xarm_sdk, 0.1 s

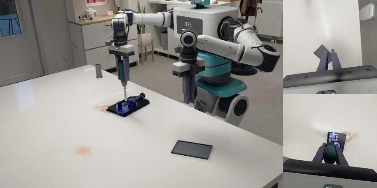R 521 -42 199, 0 0 -100, 26 -97 0, 35. L 421 331 178, 0 0 -100, -100 -1 0, 14. Base. Camera 1173 1240 703, -46 -80 -38, -85 52 -6
right.set_servo_cartesian([521.0, -42.5, 198.6, 180.0, -0.1, 15.2])
right.set_gripper_position(234)
left.set_servo_cartesian([421.1, 331.1, 178.3, -179.8, -0.1, -89.7])
left.set_gripper_position(90)
base.move(0.0, 0.0, 0.0)

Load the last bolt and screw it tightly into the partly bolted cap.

right.set_servo_cartesian([521.0, -42.5, 195.6, 180.0, 0.0, 15.2])
right.set_gripper_position(168)
left.set_servo_cartesian([420.9, 331.2, 178.4, -179.8, -0.1, -89.7])
base.move(-0.1, 0.0, 0.0)
